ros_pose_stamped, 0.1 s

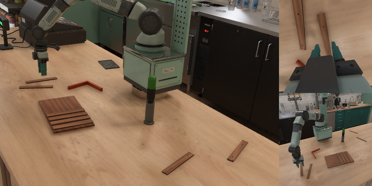R 434 -413 53, 0 1 -100, -8 -100 -1, 41. Camera 1018 1282 736, -54 -73 -41, -82 57 6
pose: {position: {x: 0.4340, y: -0.4134, z: 0.0528}, orientation: {x: -0.999, y: 0.040, z: 0.000, w: 0.004}}
gripper: {position: 0.0412}

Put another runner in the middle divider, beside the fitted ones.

pose: {position: {x: 0.4338, y: -0.4168, z: 0.0461}, orientation: {x: -0.999, y: 0.041, z: -0.001, w: 0.002}}
